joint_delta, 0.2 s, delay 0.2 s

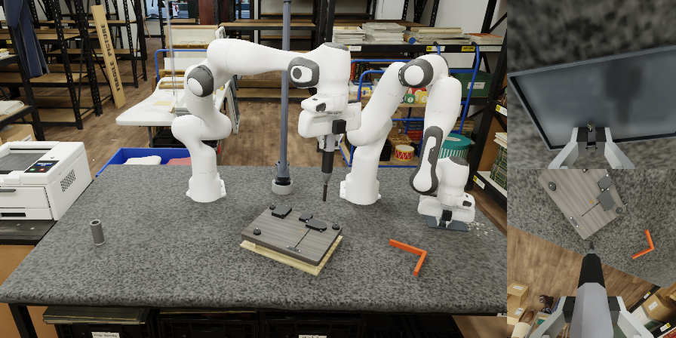R joints 7 24 50 77 -19 85 30, 528 106 455, 4 2 -100, -42 91 0, 32. L joints -46 19 -1 160 9 2 -76, 291 637 15, 0 0 -100, 33 94 0, 8. Camera 1585 -92 879, -90 -3 -44, -3 100 0

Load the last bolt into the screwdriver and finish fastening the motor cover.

R500500500498500502500490 L501499499501500501500492
